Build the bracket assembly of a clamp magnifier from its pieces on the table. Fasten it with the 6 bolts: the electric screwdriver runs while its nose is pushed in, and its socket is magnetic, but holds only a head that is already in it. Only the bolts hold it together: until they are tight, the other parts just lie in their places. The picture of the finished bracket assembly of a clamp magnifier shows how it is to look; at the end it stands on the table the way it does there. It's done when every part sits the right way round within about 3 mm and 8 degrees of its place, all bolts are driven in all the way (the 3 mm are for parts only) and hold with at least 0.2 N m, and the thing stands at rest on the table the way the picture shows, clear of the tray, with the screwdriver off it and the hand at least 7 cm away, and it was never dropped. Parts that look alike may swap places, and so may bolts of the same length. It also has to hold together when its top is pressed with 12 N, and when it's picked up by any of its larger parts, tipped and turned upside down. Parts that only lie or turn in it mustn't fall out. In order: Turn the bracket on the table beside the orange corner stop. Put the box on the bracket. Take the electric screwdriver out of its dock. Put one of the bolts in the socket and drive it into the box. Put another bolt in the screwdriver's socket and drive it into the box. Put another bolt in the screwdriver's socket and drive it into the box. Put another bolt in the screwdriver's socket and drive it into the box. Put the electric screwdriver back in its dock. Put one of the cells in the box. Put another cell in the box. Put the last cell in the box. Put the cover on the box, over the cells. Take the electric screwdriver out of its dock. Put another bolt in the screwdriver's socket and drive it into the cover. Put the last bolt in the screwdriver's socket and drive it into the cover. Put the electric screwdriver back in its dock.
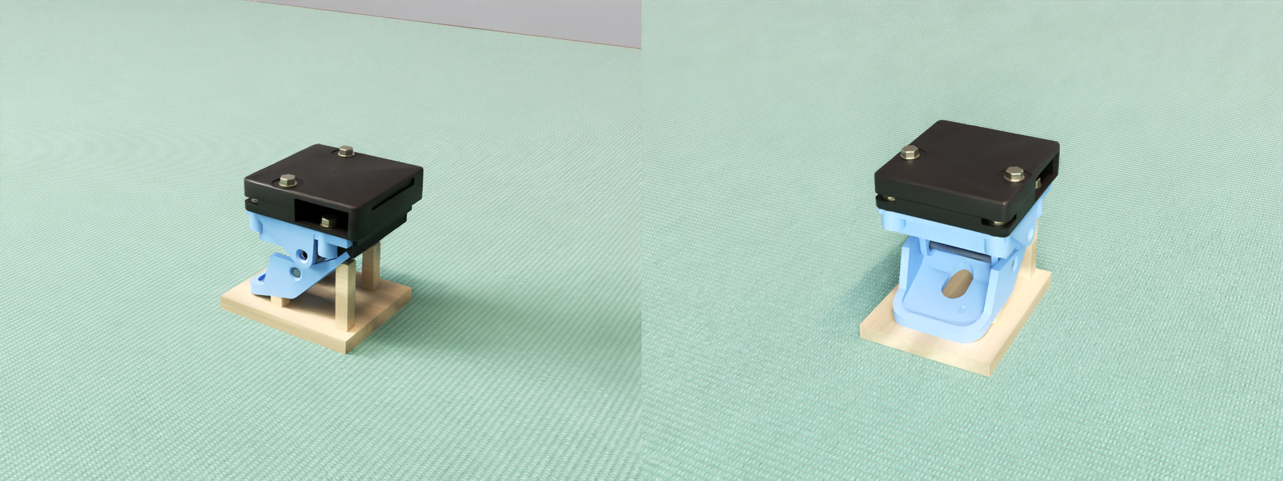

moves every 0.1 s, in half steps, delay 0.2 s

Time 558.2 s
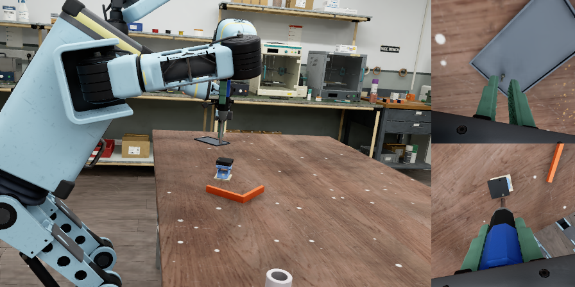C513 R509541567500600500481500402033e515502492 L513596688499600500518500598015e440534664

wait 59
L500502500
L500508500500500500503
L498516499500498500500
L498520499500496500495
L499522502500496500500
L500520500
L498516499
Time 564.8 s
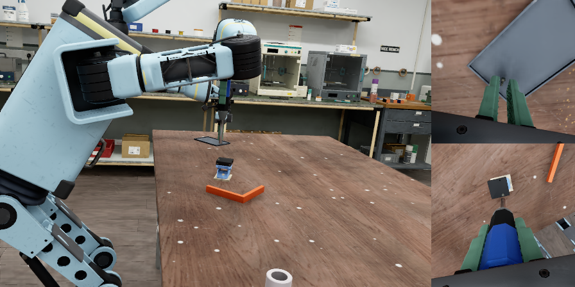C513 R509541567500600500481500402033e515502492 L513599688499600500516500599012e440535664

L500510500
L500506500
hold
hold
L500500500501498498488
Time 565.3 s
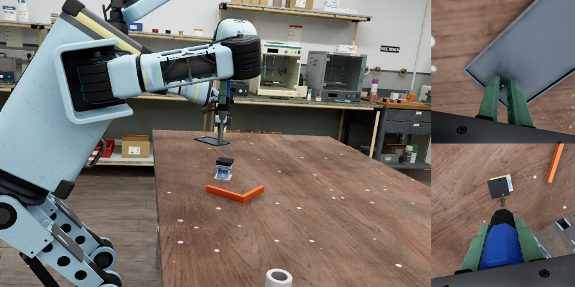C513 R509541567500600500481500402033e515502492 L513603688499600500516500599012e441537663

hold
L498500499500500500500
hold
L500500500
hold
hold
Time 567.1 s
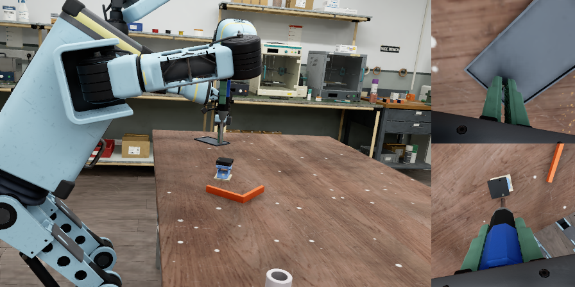C513 R509541567500600500481499402033e515502492 L513602688500600500517500599006e440536664

L497500509500554500500
L496504511500552500500
L497508508500536500500
L499512504500516500500
L502510501
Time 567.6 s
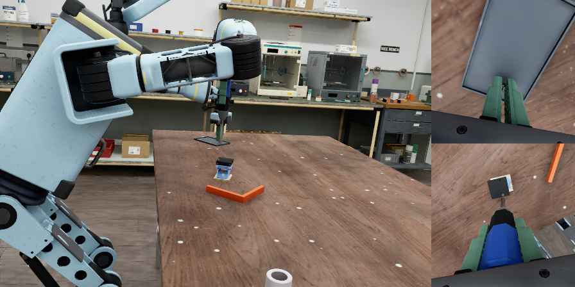C513 R509541567500600500481500402033e515502492 L512601690500600499559501581006e440536664

L502506501
hold
L500500500500502500514
L501500498500502500507
hold
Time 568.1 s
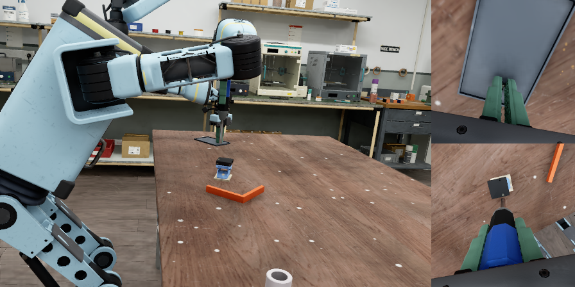C513 R509541567500600500481500402033e515502492 L512603691500600499562501578006e441537663

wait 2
L500498500
L500496500
L503488499500498500503
L506480496502498501496
L509478493
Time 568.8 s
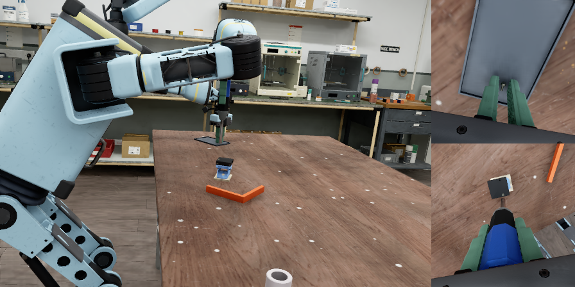C513 R509541567500600500481500402033e515502492 L512603690500600499563501578013e441536663

L510482491
L510488491
R500498500 L506494494
L503498499
hold
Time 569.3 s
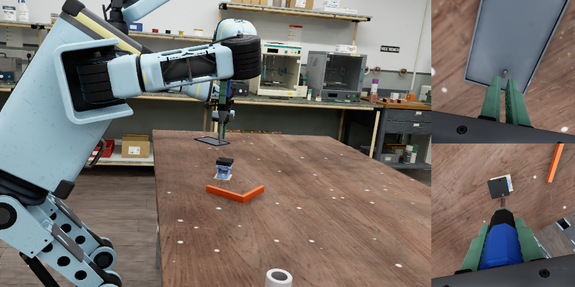C513 R509541567500600500481499402033e515502492 L515598688499600500562500578008e443534662

L500498500
hold
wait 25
L500502500
L498504499
L498512499
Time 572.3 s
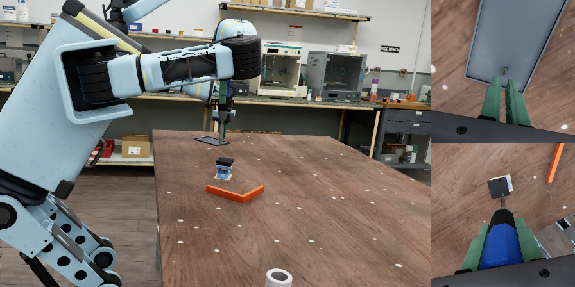C513 R509541567500600500481500402033e515502492 L515598688499600500562500578008e443534662

L497520501
L497522501
L499518502500502500500
L500512500
hold
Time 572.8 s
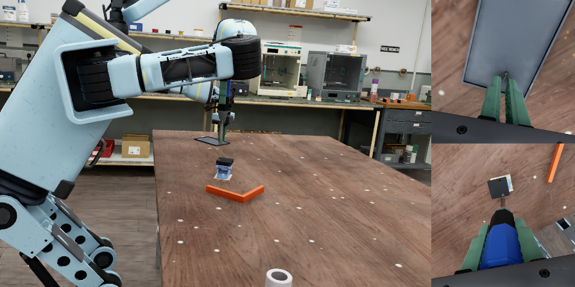C513 R509541567500600500481500402033e515502492 L515601688499600500562500578008e443536662

hold
L500500500500500500503
L500500500500500500503
L500500500500500500496
hold
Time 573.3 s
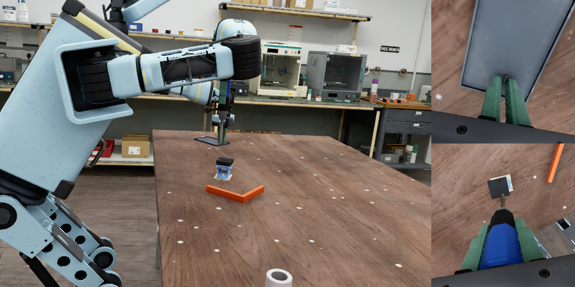C513 R509541567500600500481500402033e515502492 L514603688499600500563500578011e443537661

hold
hold
L497502501
hold
L497500503
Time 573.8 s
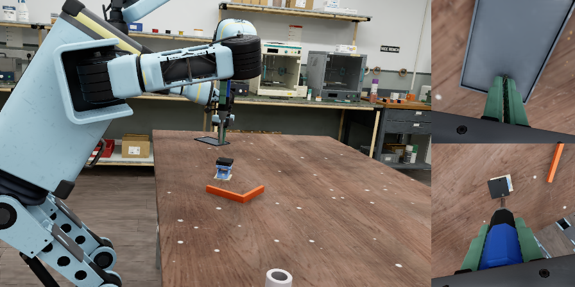C513 R509541567500600500481500402033e515502492 L514603688499600500563500578004e443537661

L497500501
L498502499
L500504500
hold
hold
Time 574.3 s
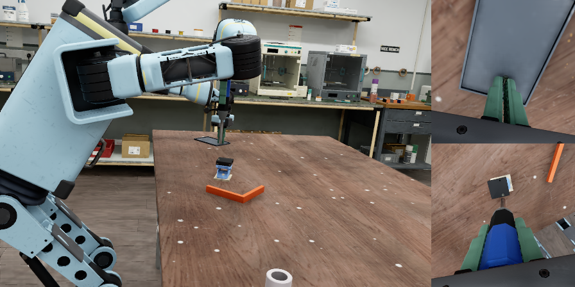C513 R509541567500600500481500402033e515502492 L514604689499600500563500578004e443537662

L500502500500500500495
hold
hold
hold
hold
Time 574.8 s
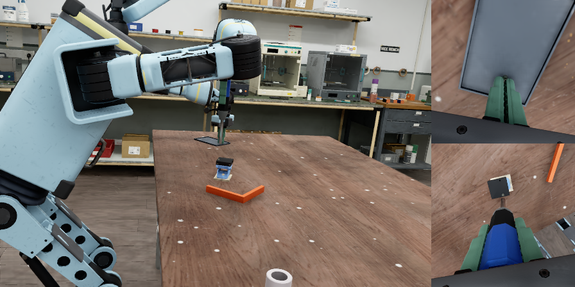C513 R509541567500600500481500402033e515502492 L514604689499600500563500578002e443537662

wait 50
L500500500
L500492500
L501478498
L500462494496506499500
L500452487494518500500
L502456475489532500500
L503466461483546500500
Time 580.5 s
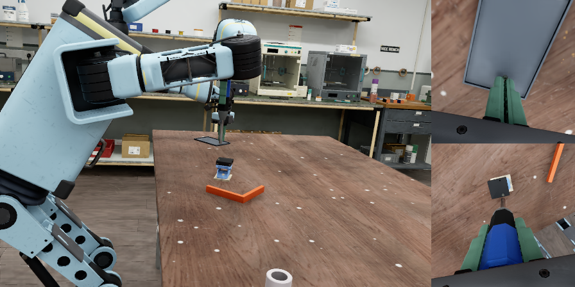C513 R509541567500600500481499402033e515502492 L514599688500600499564501577002e442535663

L501476449479558499500
L501482443476568496500
L501484443475570493500
L502486446475564491500
R504496508 L502486446475564487500
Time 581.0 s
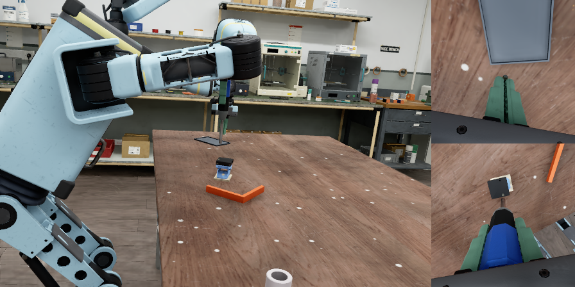C513 R509541567500600500481499402033e515502492 L515590677497599484592509538002e443532663

R509494518 L502486446474566484500
R517494531 L501486443471568481500
R524494545 L500486445470566477500
R527496550 L502486446471564473500
R524502545 L503484444470564470500
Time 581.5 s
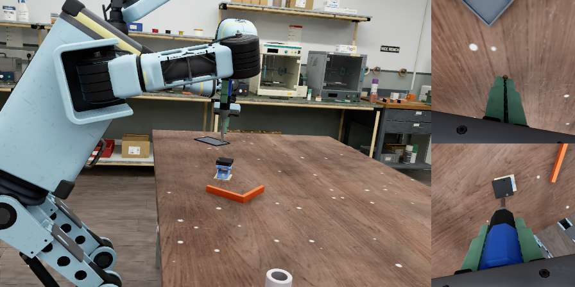C513 R511540570500600499481499402033e514501495 L515586661493592462596497474002e445533660

R518508532 L502486441468562470500
R510510519 L502486441467560467500
R504508508 L502488441468558463500
R499504502 L502492441468556459500
L501496443467552456500
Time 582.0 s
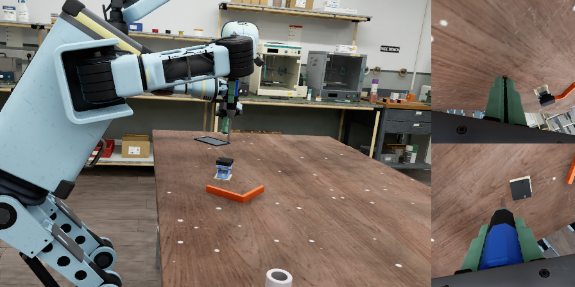C513 R516542581500600499480499402033e511502505 L516582646489581442560459431002e448537658

L502498441467550456500
L502500441465548454500
L502500441465546449500
R500498500 L503498444466544447500
L503500444464542445500
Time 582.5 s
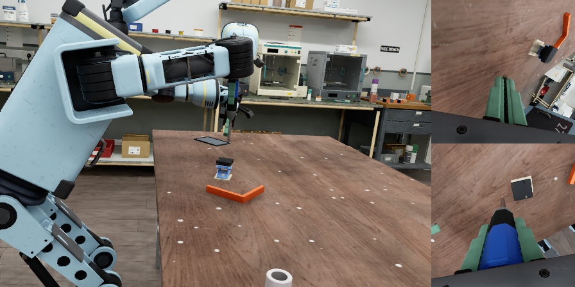C513 R516542581500600500481500402033e511502506 L516581630486565425498424435002e449543654

L501502443464538445500
L501502443464534445500
L500500445463530442500
L498500444464528441500
L500498445464526439500
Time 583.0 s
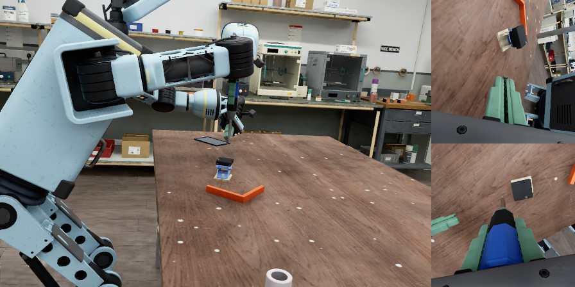C513 R516542581500600500481500402033e511502506 L517581614483545412438426474002e450552648

L501496449466522441500
L499496449467518444500
L500498447468514446500
L498500446472510454500
L496502446480508467500
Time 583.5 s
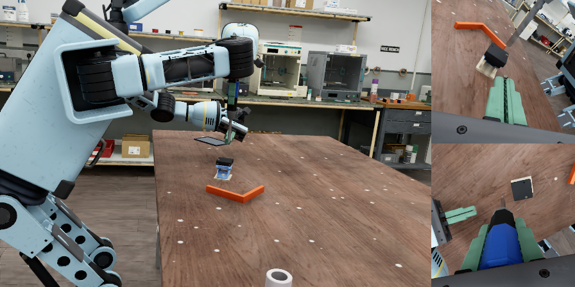C513 R516542581500600500481500402033e511502506 L517581599481523405405470511002e451560641

L492504451488504481500
L493506455494502492500
L494506464499500497500
L494504475
L496502486
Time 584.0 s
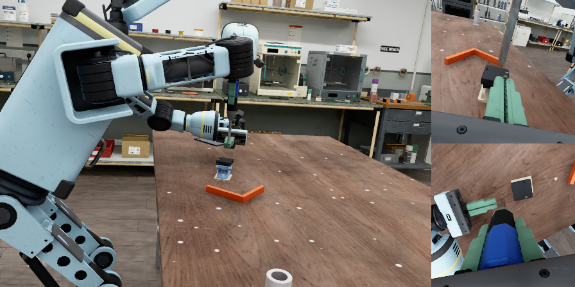C513 R516542581500600500481500402033e511502506 L516581585480512403402499520002e449567635

L498502493500500500500
hold
hold
hold
hold
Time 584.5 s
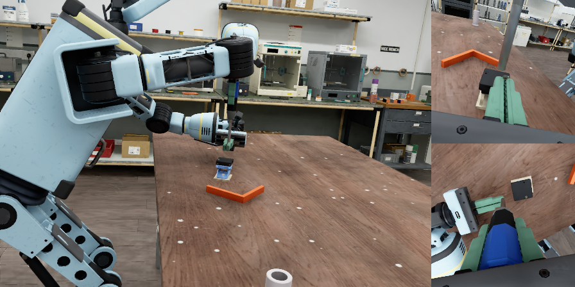C513 R516542581500600500481500402033e511502506 L515582581480512403402499520002e448569634

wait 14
R497500501
R495502502
R492504504
R491502501
R494502500
R498504499
R498504499
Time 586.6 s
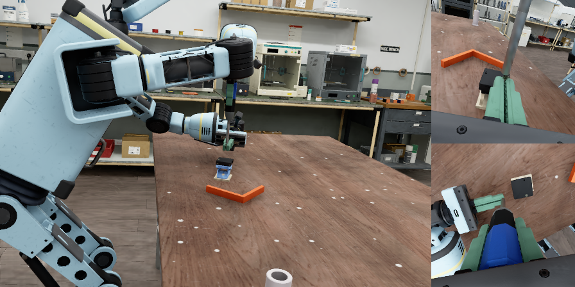C513 R515544581500600499481499402033e511503506 L515582581480512403402499520002e448569634

R498502499
R500502500 L500498500
R500504500
R499504502
R499506502
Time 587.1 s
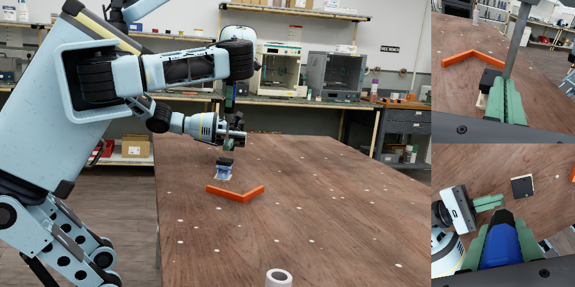C513 R515545581500600500481500402033e512504506 L515582581480513403402499520002e448569634

R499508502
R500510500
hold
hold
R500500500
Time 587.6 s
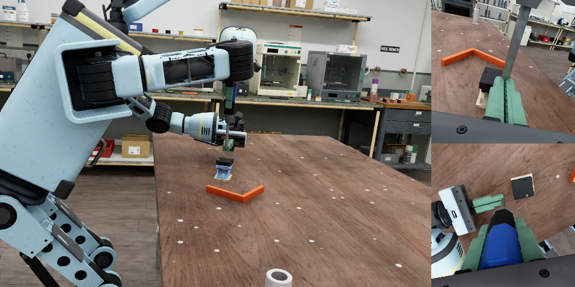C513 R515546582500600499481499402033e512504506 L515583581480513403402499520002e448569635

R500494500
L501496498498500499500
R499500502
hold
hold
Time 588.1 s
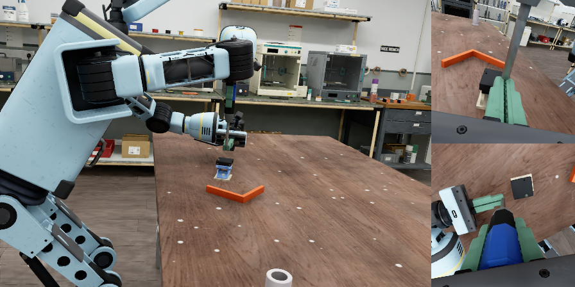C513 R515545581500600499481499402033e511504506 L515582581480513403402499520002e449569634

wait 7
L498500499500500500514
L498500499500500500504
L500500500500500500506
hold
hold
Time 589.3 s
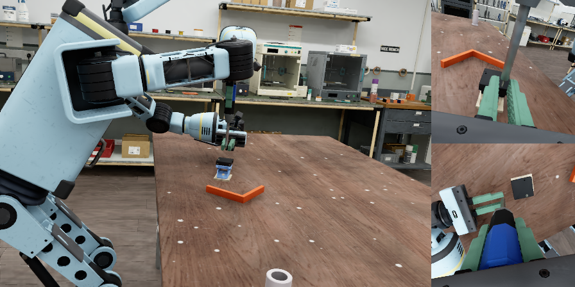C513 R515546582500600499481499402033e511504506 L515582581480513403402500520014e449569634

R499494497
R501492498
R501486498 L500502500
R499484497 L499504497500500500503
R501486490 L498504493504500499503
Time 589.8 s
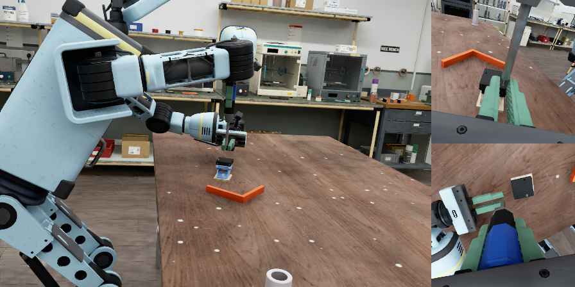C513 R515545581500600500481500402033e511504506 L515582581480513403402500520011e449569634

R505490479 L498502489510500497493
R508494467 L498500480518500496500
R508496460 L498498470525500496487e501488515
R509498457 L497498467527500495500
R509498457e508496458 L494500468527500495500
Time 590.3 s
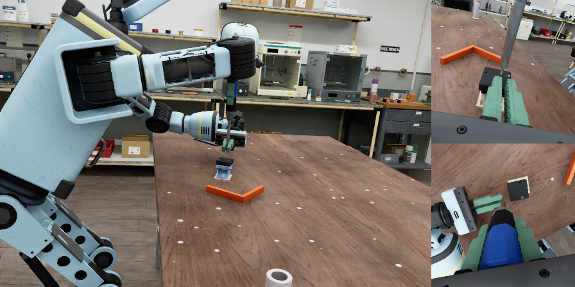C513 R516543577500600500481500402033e513503502 L514583578480521404402500520001e448569635

R510500461 L494498468527500495500
R508504467 L495500471525500494500
R505506479 L497502478519500494500
R503512491 L496512488510500497500
R500514500 L497514497
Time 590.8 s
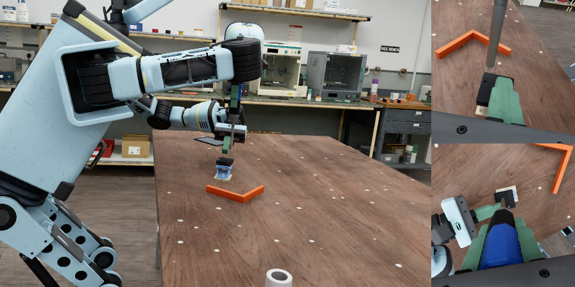C513 R518543566500600500481500402033e515503491 L513582569482545413402500520000e450566638

R499516502 L500516500
R499516502 L500516500
R501516498 L500516500
R501514498 L500514500
R500510500 L500514500502500501500
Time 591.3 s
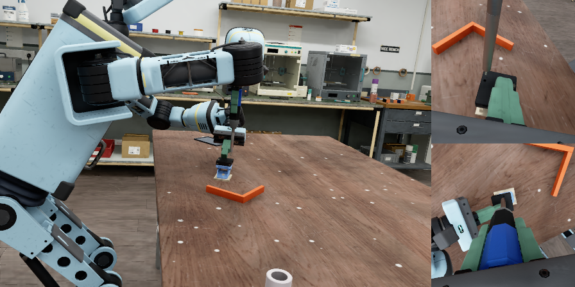C513 R518547565500600499481499402033e516506489 L513586568483549415402500520000e449567638

R502506501 L499516502
R502502501 L499518502
R500500500
hold
hold
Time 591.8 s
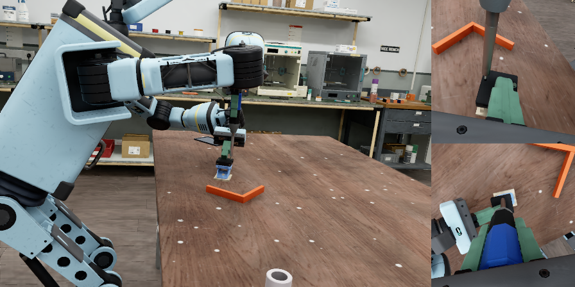C513 R519551565500600500481500402033e516507489 L513587568483548414402501520000e449567637

hold
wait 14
R502500501
R503502499
R503504497
R503506499
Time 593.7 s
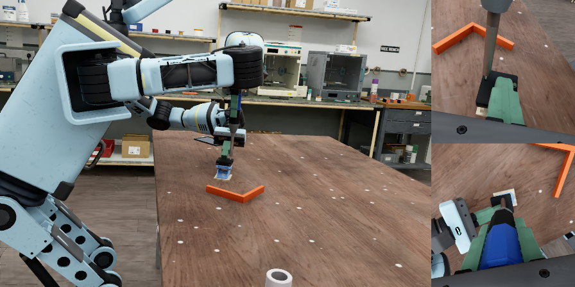C513 R518551565500600500481500402033e516507489 L513587568483548414402501520000e449567637

R502506501
R500504500
R500504500
R502504501
R502502501
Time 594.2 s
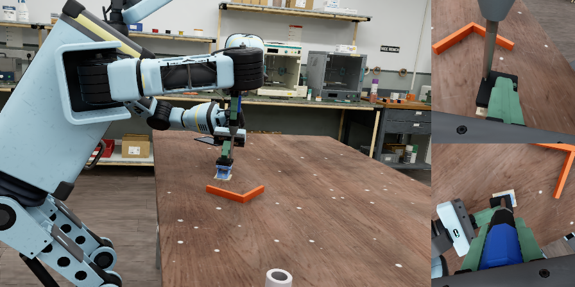C513 R518552565500600500481500402033e516508488 L513587568483548414402501520000e449567637

hold
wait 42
R502500501
R502506501
R502510501
R503512499
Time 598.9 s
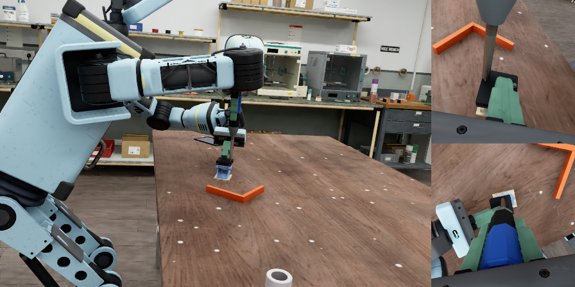C513 R518553565500600500481500402033e516509488 L513587568483548414402501520000e449567637

R503516499
R502516501
hold
R502512501
hold
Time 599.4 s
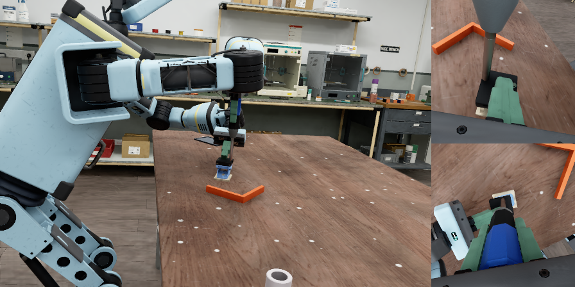C513 R518555565500600500481500402033e517510488 L513587568483548414402501520000e449567637

R503514499
hold
hold
R502514501
hold
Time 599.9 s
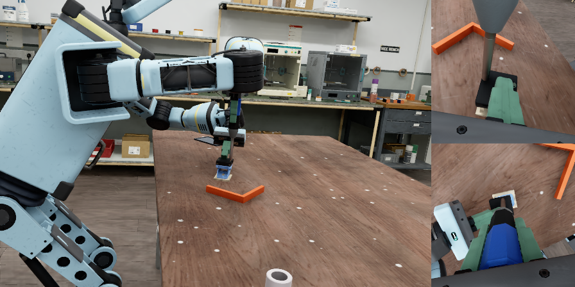C513 R518555564500600500481500402033e517510488 L513587568483548414402501520000e449567637

hold
hold
hold
R502514501
hold
